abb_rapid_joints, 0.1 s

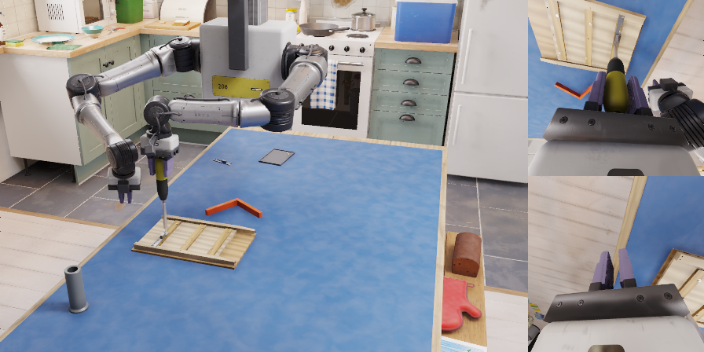R joints 75 42 -100 96 -98 87 -148, 477 -252 81, -24 -17 -96, -41 91 -6, 13. L joints 82 2 -84 73 78 -92 72, 561 -76 230, 5 0 -100, 3 -100 0, 32. Torso joints 504. Base. Camera 1893 640 877, -87 -27 -41, -30 96 0
T_ROB_R: MoveAbsJ [74.9,42.1,-100.2,95.9,-97.8,87.0,-147.7], vmax, fine, tool0;
T_ROB_R: g_MoveTo 12.8;
T_ROB_L: MoveAbsJ [81.9,2.4,-84.2,73.1,78.0,-92.0,71.5], vmax, fine, tool0;
T_ROB_L: g_MoveTo 31.8;
Set_torso [503.5];
Set_base [0.0,0.0,0.0];

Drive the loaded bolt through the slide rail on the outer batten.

T_ROB_L: MoveAbsJ [81.5,2.4,-84.3,72.9,77.7,-91.7,71.4], vmax, fine, tool0;
T_ROB_L: g_MoveTo 0.0;
Set_base [-0.1,0.0,0.0];
